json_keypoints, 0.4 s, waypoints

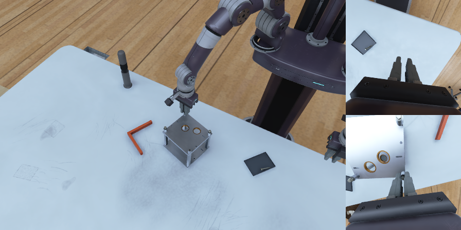R 435 -374 917, 0 2 -100, -16 -99 -2, 11. L 383 210 953, 0 0 -100, -8 100 0, 16. Base. Camera 1066 -72 1863, -50 -29 -81, -49 87 0
{"right": {"points": [435.6, -376.4, 1037.0, 437.5, -358.9, 917.3, 432.7, -389.2, 916.7]}, "left": {"points": [383.5, 210.0, 1073.4, 381.5, 227.5, 953.3, 384.3, 191.8, 953.4]}, "base": [0.0, 0.0, 0.000]}

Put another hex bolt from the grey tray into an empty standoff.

{"right": {"points": [434.5, -375.4, 1037.9, 437.3, -352.7, 918.2, 430.8, -393.9, 917.5]}, "left": {"points": [383.0, 210.4, 1073.5, 381.1, 227.8, 953.5, 383.9, 192.2, 953.6]}, "base": [-0.1, 0.2, 0.000]}
